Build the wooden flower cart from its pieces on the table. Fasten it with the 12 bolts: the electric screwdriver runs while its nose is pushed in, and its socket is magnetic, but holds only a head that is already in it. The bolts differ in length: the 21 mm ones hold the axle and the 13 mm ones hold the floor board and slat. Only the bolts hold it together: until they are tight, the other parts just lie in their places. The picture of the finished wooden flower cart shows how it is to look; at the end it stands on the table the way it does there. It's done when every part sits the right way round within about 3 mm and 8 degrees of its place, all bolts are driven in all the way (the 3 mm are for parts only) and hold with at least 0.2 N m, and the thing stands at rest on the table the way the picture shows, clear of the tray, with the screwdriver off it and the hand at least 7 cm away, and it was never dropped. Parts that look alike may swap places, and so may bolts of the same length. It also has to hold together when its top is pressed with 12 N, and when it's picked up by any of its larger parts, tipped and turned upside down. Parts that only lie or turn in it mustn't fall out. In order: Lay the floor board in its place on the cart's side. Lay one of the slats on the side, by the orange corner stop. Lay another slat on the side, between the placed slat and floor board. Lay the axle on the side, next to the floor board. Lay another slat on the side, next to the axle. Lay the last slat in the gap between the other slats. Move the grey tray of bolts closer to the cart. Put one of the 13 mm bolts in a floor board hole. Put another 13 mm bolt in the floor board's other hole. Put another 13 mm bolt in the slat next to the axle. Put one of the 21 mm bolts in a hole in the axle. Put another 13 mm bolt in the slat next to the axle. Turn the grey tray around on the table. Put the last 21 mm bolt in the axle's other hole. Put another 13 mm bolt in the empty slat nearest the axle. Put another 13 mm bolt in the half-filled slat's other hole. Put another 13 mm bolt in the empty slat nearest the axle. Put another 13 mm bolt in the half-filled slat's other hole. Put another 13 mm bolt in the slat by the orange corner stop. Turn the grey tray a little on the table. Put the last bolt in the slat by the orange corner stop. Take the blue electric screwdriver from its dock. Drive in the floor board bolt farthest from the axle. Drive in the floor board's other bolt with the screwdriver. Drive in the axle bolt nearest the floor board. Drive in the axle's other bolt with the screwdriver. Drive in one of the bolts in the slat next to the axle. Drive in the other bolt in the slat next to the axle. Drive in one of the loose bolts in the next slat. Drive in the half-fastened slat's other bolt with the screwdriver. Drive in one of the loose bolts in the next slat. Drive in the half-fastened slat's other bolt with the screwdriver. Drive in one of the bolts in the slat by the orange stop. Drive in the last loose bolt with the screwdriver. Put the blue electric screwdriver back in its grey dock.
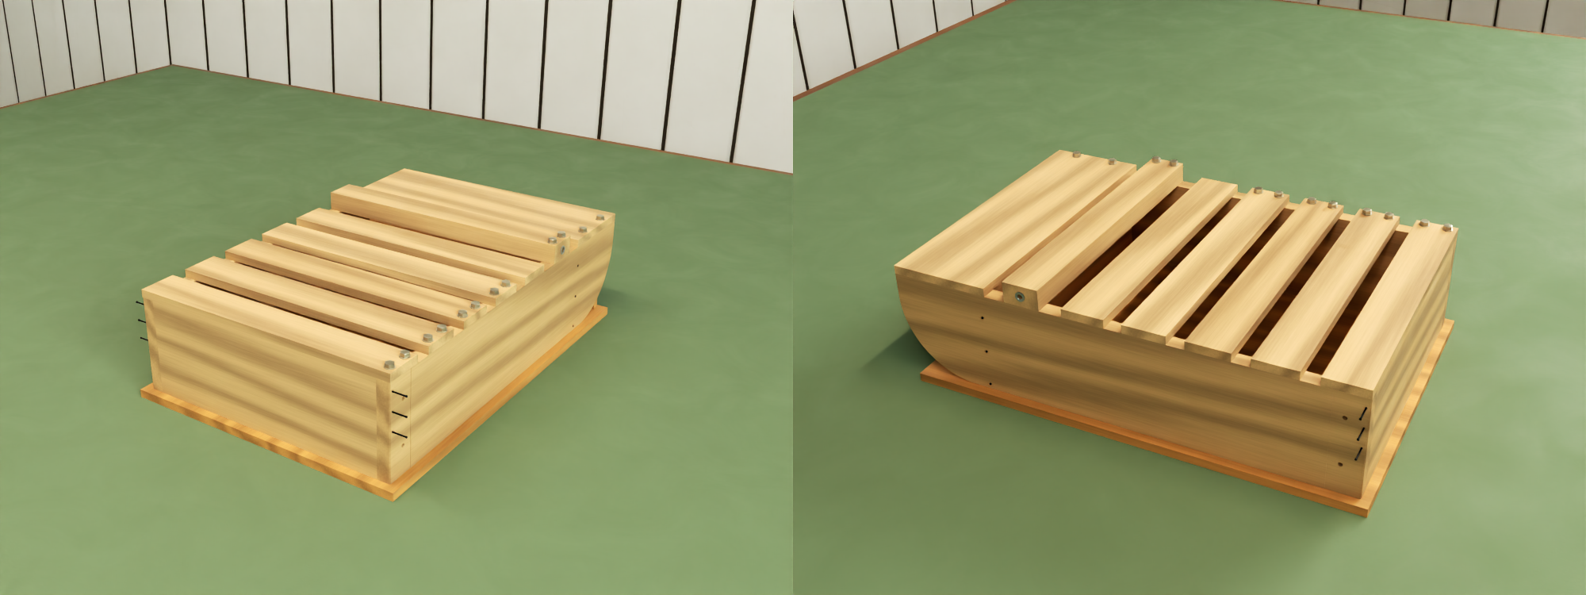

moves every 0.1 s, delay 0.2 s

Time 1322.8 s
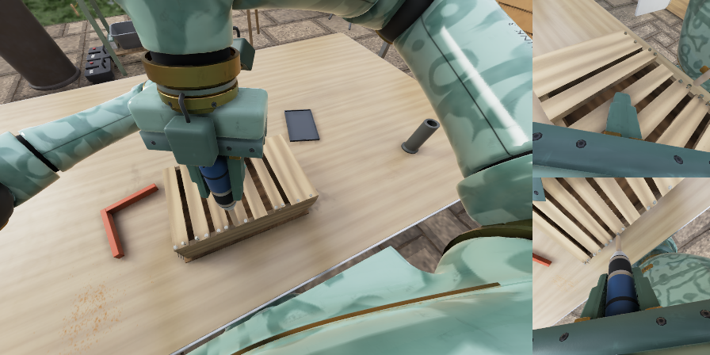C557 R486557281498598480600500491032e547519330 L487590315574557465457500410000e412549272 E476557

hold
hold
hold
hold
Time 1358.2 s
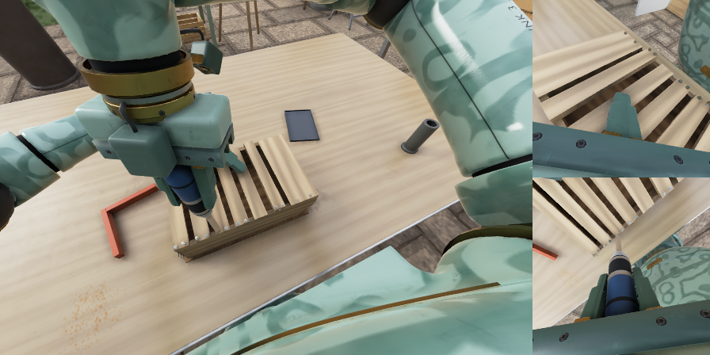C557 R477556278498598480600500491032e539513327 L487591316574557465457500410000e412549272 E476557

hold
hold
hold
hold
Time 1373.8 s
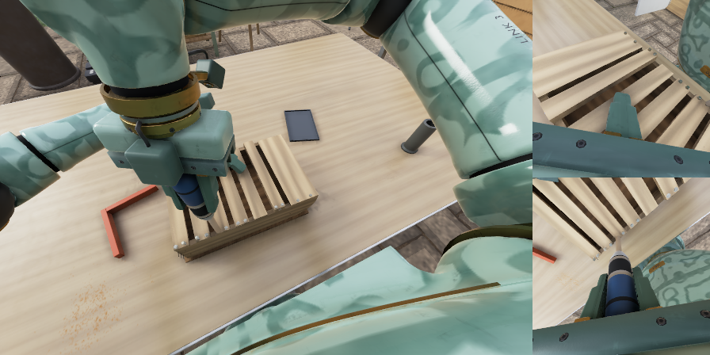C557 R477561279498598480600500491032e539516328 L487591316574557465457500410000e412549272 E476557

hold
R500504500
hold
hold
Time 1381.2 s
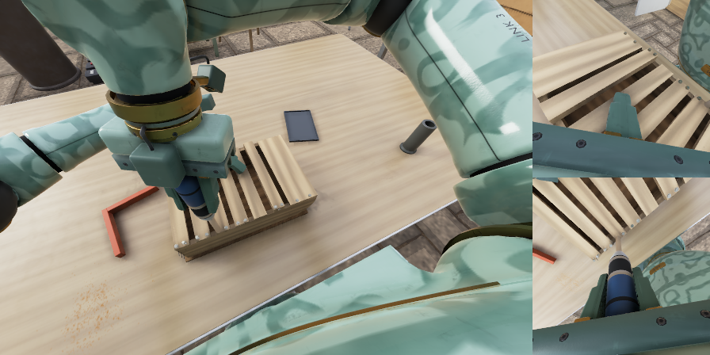C557 R477562279498598480600500491032e540516328 L487592316574557465457500410000e412549272 E476557

hold
hold
hold
hold
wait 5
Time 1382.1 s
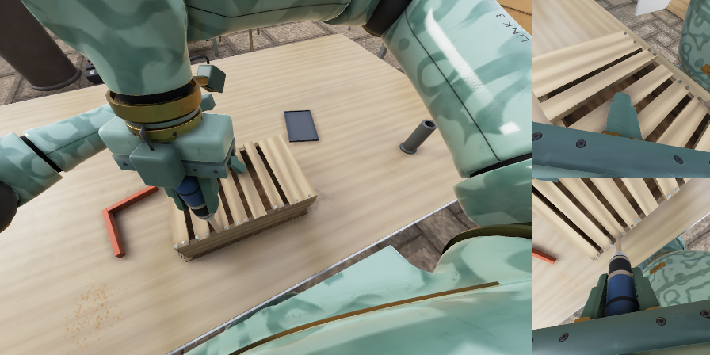C557 R477562279498598480600500491032e540516328 L487592316574557465457500410000e412549272 E476557

hold
hold
hold
hold
hold
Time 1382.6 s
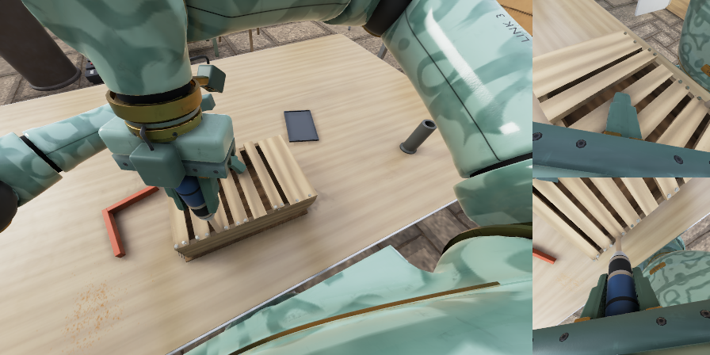C557 R477562279498598480600500491032e540516328 L487592316574557465457500410000e412549272 E476557

hold
R500504501
R500503500
R499501500
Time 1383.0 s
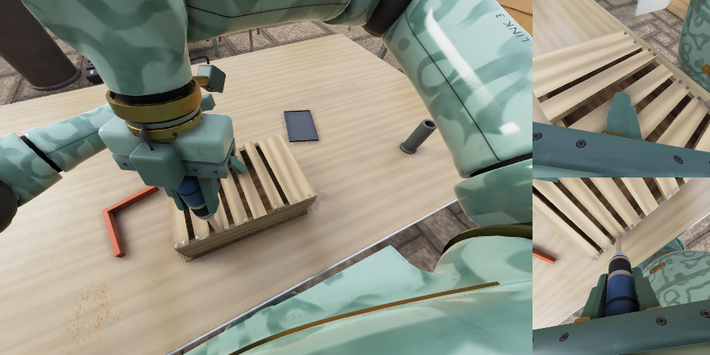C557 R477562279498598480600500491032e540516328 L487592316574557465457500410000e412549272 E476557

R500497500
R500494500
R500492500
R500488500
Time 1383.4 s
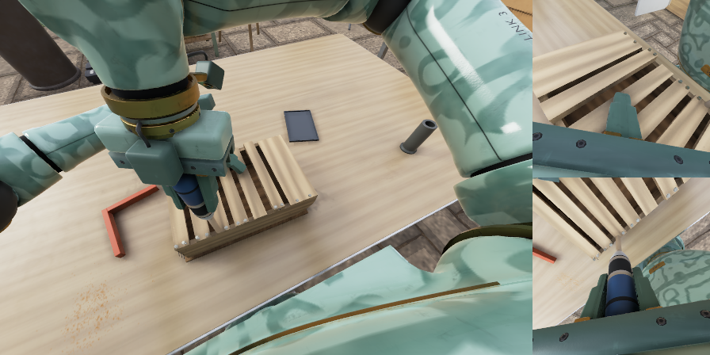C557 R477561279498598480600500491032e540515328 L487592316574557464457500410000e412549272 E476557

R497490497
R492493495
R489496494
R489499494
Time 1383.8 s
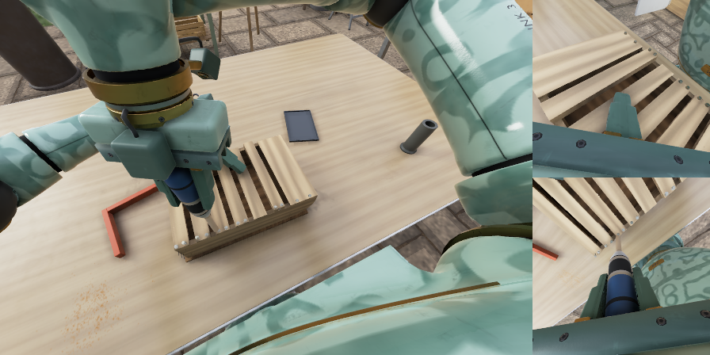C557 R476557278498598480600500491032e538513327 L487592316574557465457500410000e412549272 E476557

R491500495
R493500496
hold
hold
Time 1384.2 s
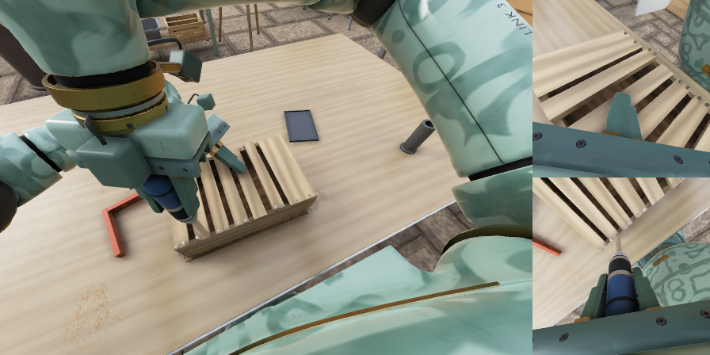C557 R472557276498598480600500491032e533512325 L487592316574557465457500410000e412549272 E476557

hold
hold
hold
hold
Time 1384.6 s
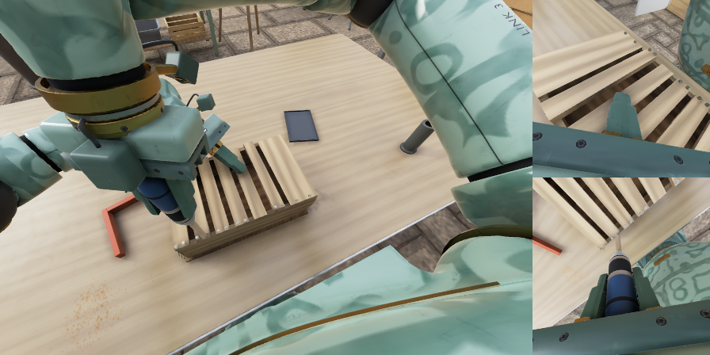C557 R471557276498598480600500491032e533512325 L487592316574557465457500410000e412549272 E476557

hold
hold
hold
hold
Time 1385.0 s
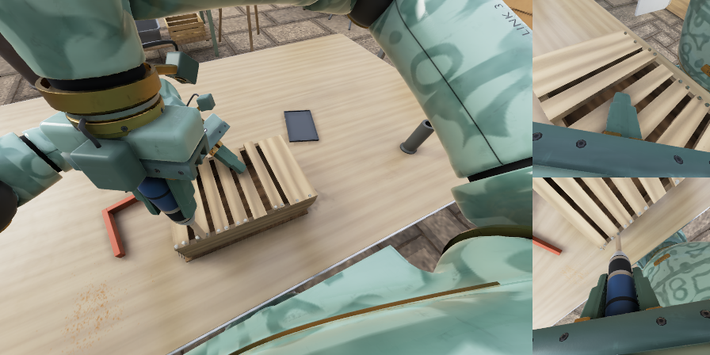C557 R472557276498598480600500491032e533512325 L487592316574557465457500410000e412549272 E476557

hold
hold
hold
hold
hold
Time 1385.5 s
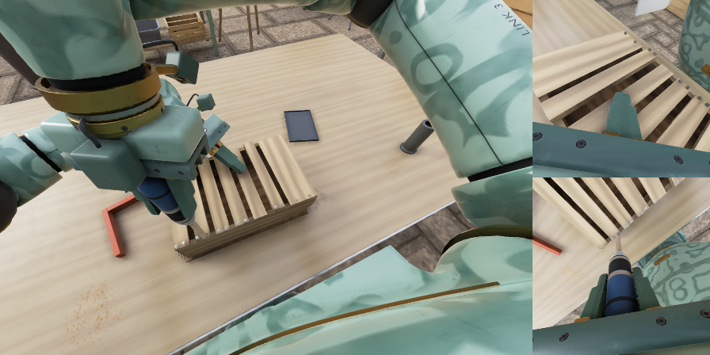C557 R472557276498598480600500491032e533512325 L487592316574557465457500410000e412549272 E476557

hold
hold
hold
hold
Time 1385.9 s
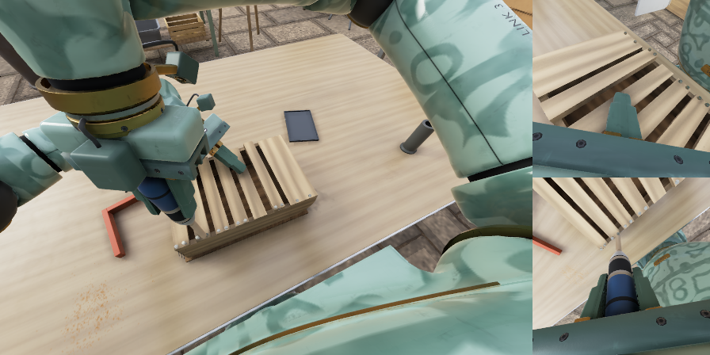C557 R472557276498598480600500491032e533512325 L487592316574557465457500410000e412549272 E476557

hold
hold
hold
hold
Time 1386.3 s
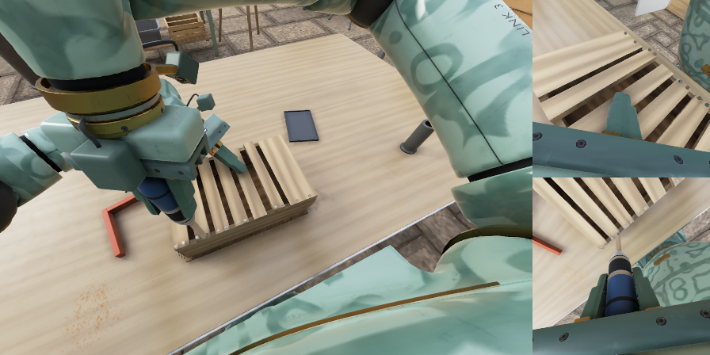C557 R472557276498598480600500491032e533512325 L487592316574557465457500410000e412549272 E476557

hold
hold
hold
hold
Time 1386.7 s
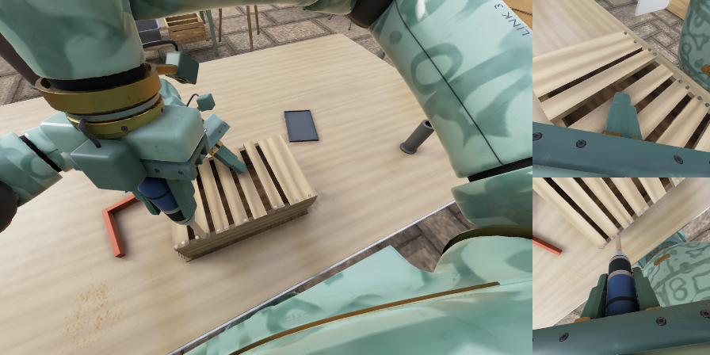C557 R472557276498598480600500491032e533512325 L487592316574557465457500410000e412549272 E476557

hold
hold
hold
hold
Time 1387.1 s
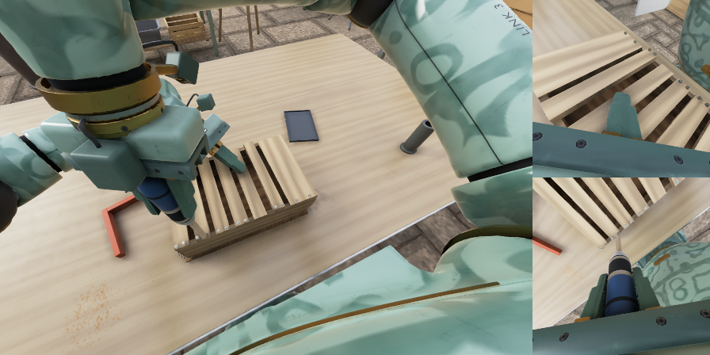C557 R472557276498598480600500491032e533512325 L487592316574557465457500410000e412549272 E476557

hold
hold
hold
hold
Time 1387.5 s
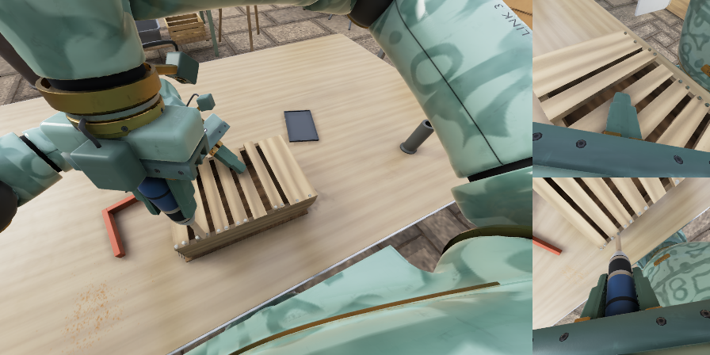C557 R472557276498598480600500491032e533512325 L487592316574557465457500410000e412549272 E476557

hold
hold
hold
hold
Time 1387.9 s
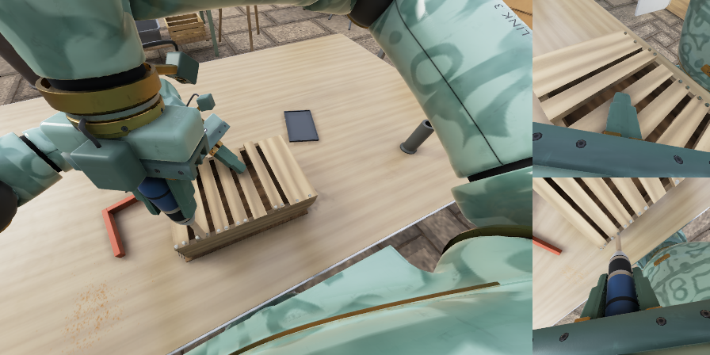C557 R472557276498598480600500491032e533512325 L487592316574557465457500410000e412549272 E476557

hold
hold
hold
hold
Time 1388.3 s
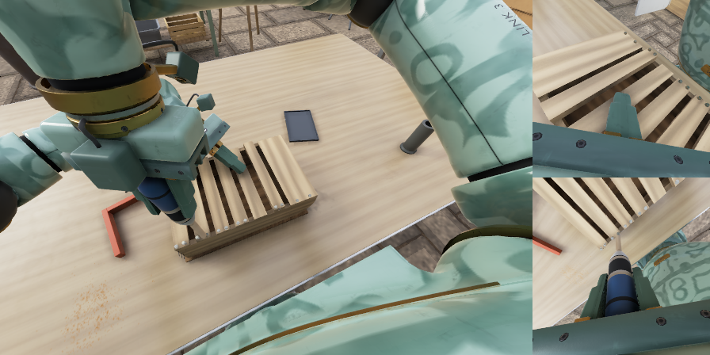C557 R472557276498598480600500491032e533512325 L487592316574557465457500410000e412549272 E476557

hold
hold
hold
hold
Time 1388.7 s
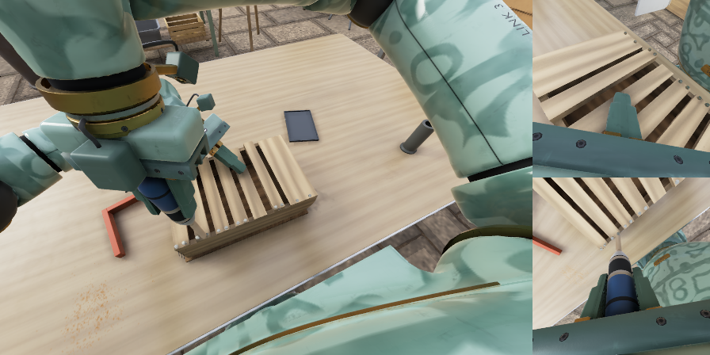C557 R472557276498598480600500491032e533512325 L487592316574557465457500410000e412549272 E476557

hold
hold
hold
hold
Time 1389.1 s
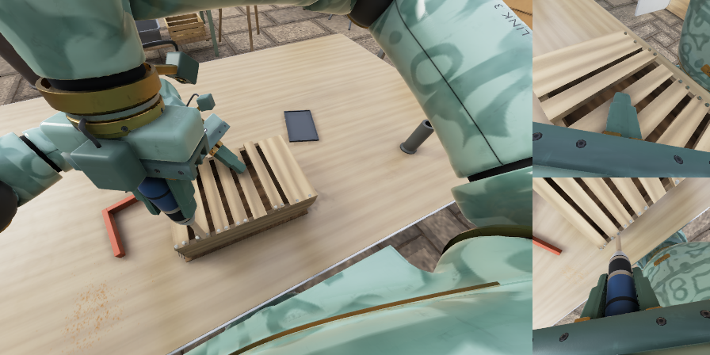C557 R472557276498598480600500491032e533512325 L487592316574557465457500410000e412549272 E476557

hold
hold
hold
hold
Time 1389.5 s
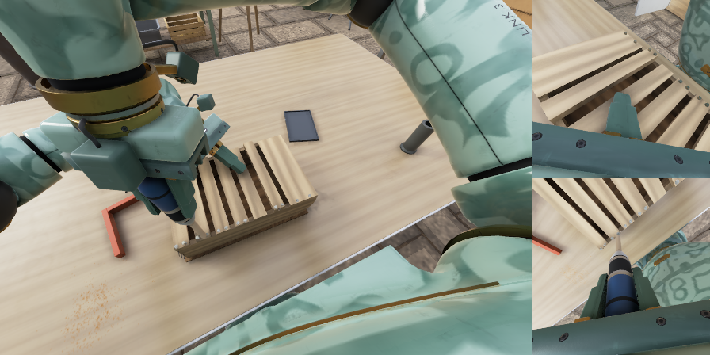C557 R472557276498598480600500491032e533512325 L487592316574557465457500410000e412549272 E476557

hold
hold
hold
hold
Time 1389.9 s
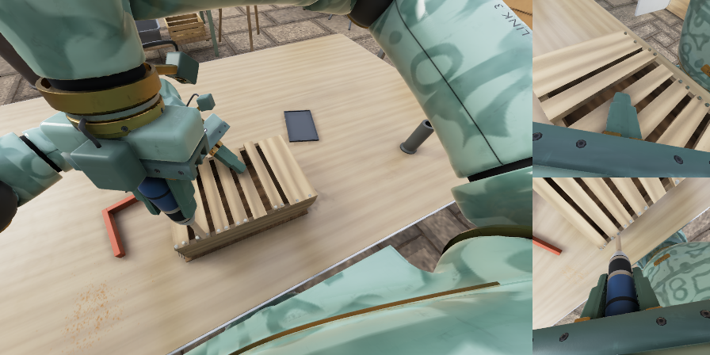C557 R472557276498598480600500491032e533512325 L487592316574557465457500410000e412549272 E476557

hold
hold
hold
hold
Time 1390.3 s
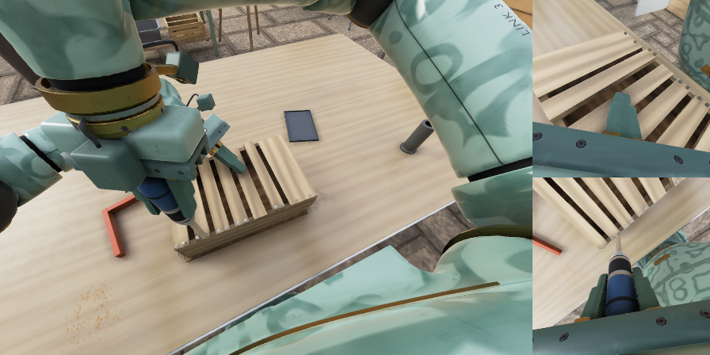C557 R472557276498598480600500491032e533512325 L487592316574557465457500410000e412549272 E476557

hold
hold
hold
hold
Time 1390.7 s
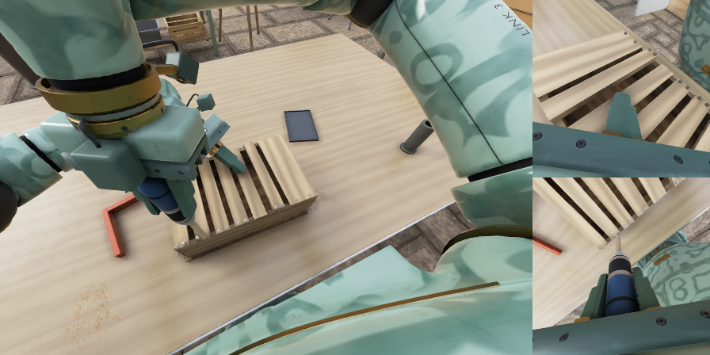C557 R472557276498598480600500491032e533512325 L487592316574557465457500410000e412549272 E476557

hold
hold
hold
hold
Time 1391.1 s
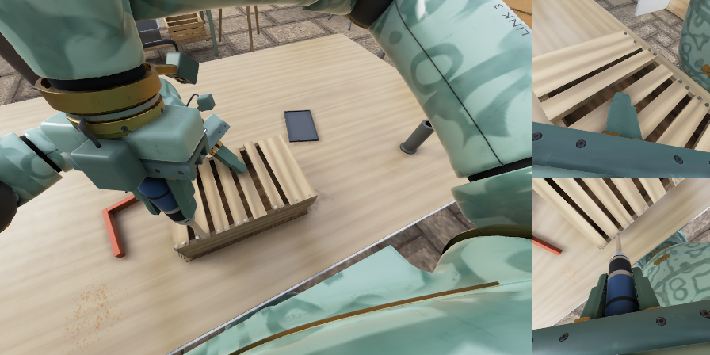C557 R472557276498598480600500491032e533512325 L487592316574557465457500410000e412549272 E476557

hold
hold
hold
hold
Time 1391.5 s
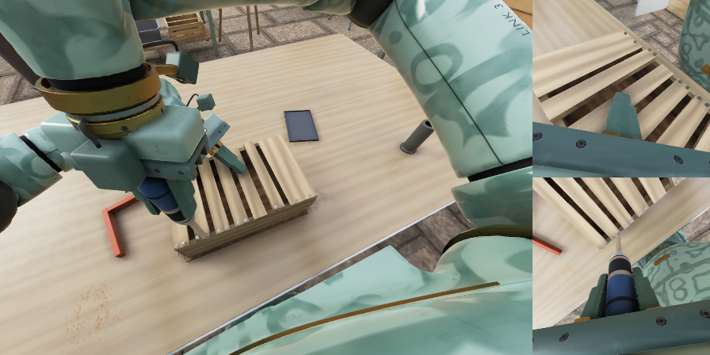C557 R472557276498598480600500491032e533512325 L487592316574557465457500410000e412549272 E476557

hold
hold
hold
hold
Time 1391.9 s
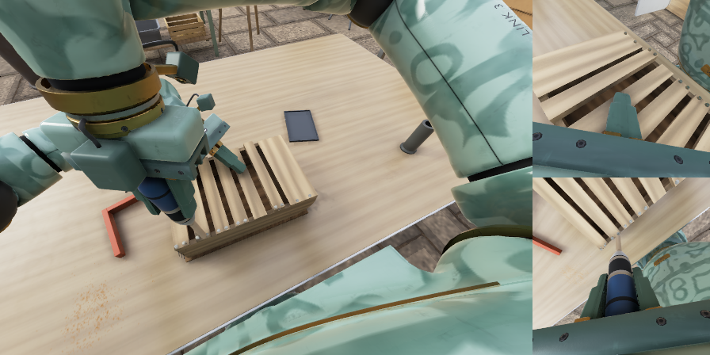C557 R472557276498598480600500491032e533512325 L487592316574557465457500410000e412549272 E476557

hold
hold
hold
hold
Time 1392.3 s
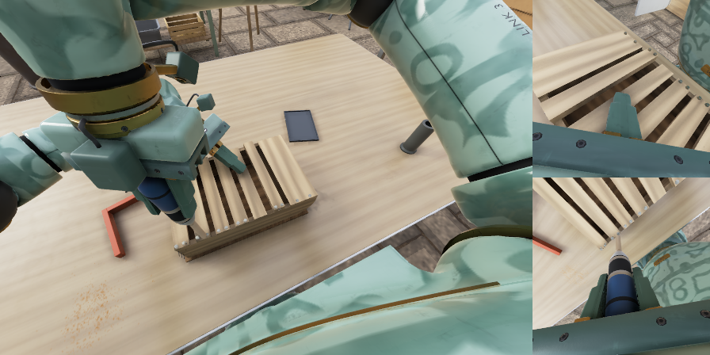C557 R472557276498598480600500491032e533512325 L487592316574557465457500410000e412549272 E476557

hold
hold
hold
hold
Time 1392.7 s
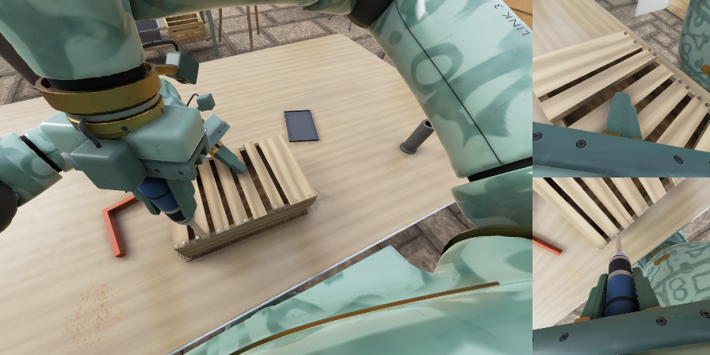C557 R472557276498598480600500491032e533512325 L487592316574557465457500410000e412549272 E476557

hold
hold
hold
hold
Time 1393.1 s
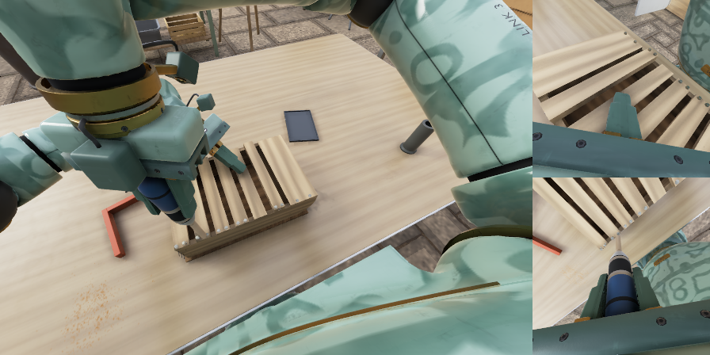C557 R472557276498598480600500491032e533512325 L487592316574557465457500410000e412549272 E476557

hold
hold
hold
hold
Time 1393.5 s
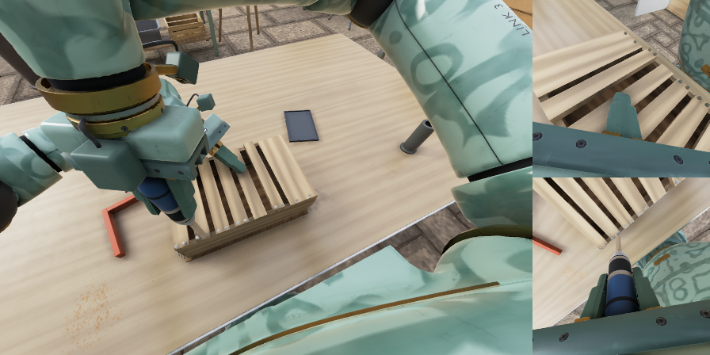C557 R472557276498598480600500491032e533512325 L487592316574557465457500410000e412549272 E476557

hold
hold
hold
hold
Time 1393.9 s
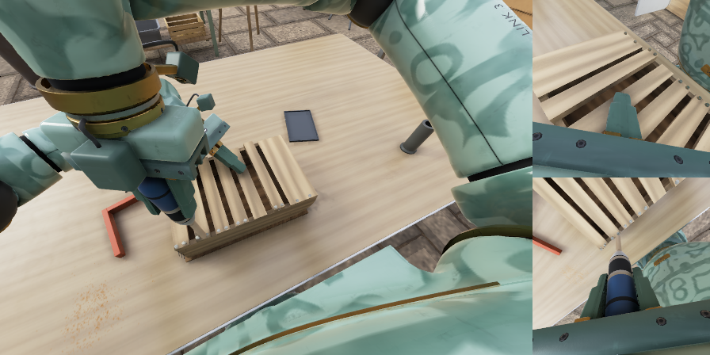C557 R472557276498598480600500491032e533512325 L487592316574557465457500410000e412549272 E476557

hold
R500500501
R501502501
R501502502
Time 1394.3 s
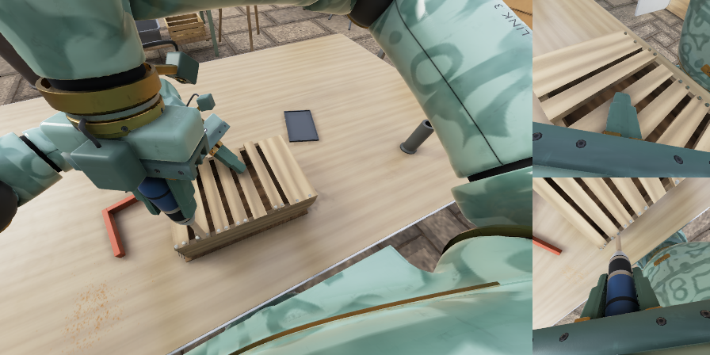C557 R472557276498598480600500491032e533512325 L487592316574557465457500410000e412549272 E476557

R502501503
R501501502
R501501501
R500502500
